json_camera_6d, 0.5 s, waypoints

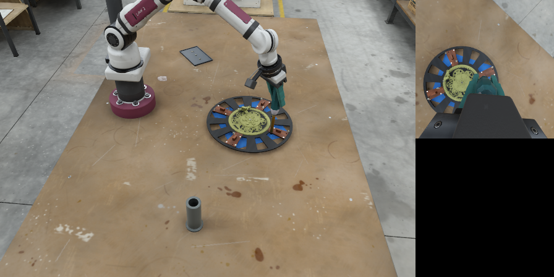R 227 -125 1082, 31 55 78, 54 57 -62, 28. Camera 1563, 0 -72 -69
{"arm": {"position": [0.227, -0.125, 1.082], "rotation": [0.783, -0.610, 0.118, 0.539, 0.572, -0.618], "gripper": 0.028}}

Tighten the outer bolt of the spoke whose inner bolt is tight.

{"arm": {"position": [0.227, -0.122, 1.084], "rotation": [0.783, -0.610, 0.119, 0.539, 0.571, -0.620], "gripper": 0.000}}
